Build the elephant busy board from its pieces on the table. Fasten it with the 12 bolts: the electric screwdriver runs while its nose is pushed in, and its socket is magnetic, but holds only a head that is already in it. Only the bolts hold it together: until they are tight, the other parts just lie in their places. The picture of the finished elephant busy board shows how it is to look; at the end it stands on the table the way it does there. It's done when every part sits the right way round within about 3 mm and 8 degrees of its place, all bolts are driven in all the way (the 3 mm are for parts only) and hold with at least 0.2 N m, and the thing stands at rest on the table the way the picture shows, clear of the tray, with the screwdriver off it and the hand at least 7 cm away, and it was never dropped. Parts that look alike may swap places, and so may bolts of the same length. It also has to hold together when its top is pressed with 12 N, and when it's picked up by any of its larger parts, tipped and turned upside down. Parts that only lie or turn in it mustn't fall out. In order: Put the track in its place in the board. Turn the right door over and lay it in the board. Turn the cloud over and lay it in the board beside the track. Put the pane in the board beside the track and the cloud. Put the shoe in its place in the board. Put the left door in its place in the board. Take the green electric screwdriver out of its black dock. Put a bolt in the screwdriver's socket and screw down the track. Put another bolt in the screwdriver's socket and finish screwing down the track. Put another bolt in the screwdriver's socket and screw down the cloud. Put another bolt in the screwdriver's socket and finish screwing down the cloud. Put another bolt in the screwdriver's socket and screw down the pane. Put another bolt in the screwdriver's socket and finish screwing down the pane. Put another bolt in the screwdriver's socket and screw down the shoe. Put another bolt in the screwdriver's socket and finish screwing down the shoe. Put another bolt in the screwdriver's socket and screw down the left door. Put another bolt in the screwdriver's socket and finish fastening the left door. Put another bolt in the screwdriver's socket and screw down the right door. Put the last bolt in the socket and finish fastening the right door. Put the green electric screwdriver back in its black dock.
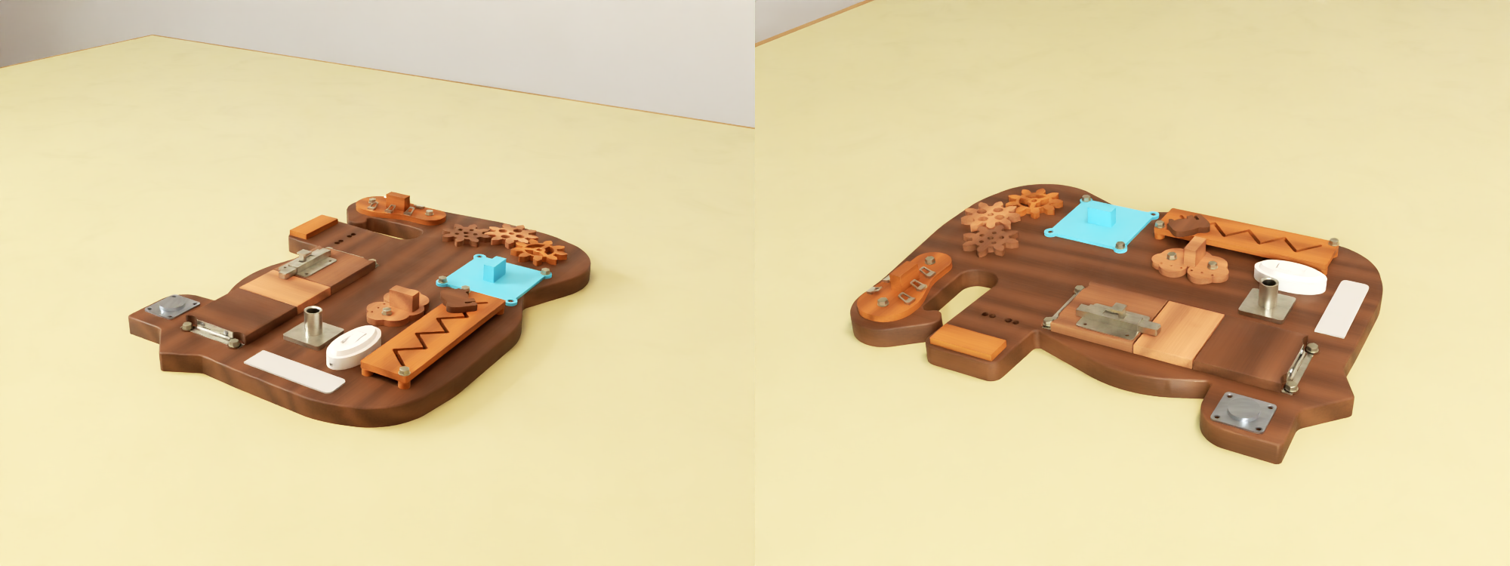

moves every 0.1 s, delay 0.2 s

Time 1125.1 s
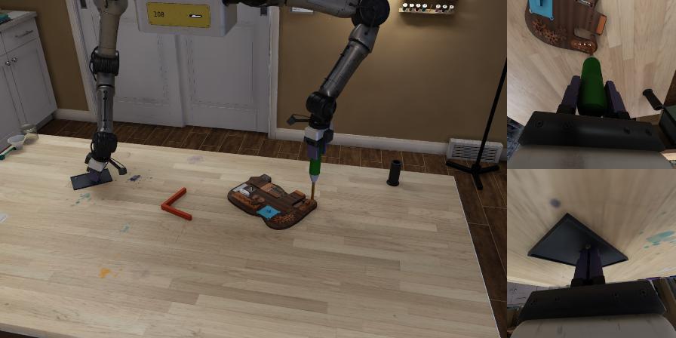C533 R341754632458591504492500400002e355656689 L552704591499600500564501577037e591594626

L501497499
hold
hold
hold
hold
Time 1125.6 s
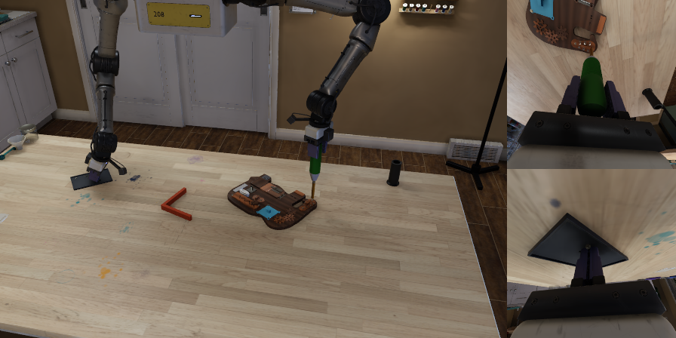C533 R341754632458591504492500400002e355656689 L552703591499600500564501577037e591593625

hold
hold
hold
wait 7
L499499500
hold
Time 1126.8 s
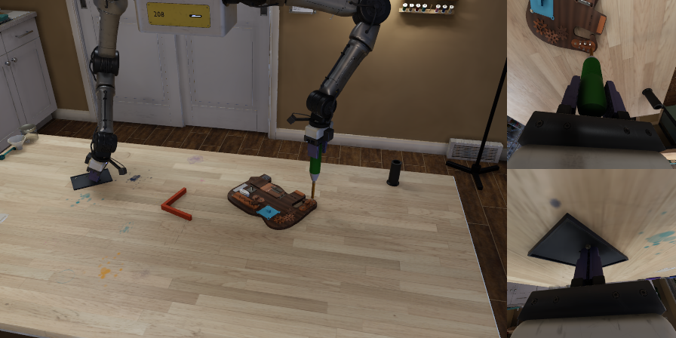C533 R341754632458591504492500400002e355656689 L552703591499600500564501577037e591593625

L499500500
L500501500
L500502500
L501501501
L500501500
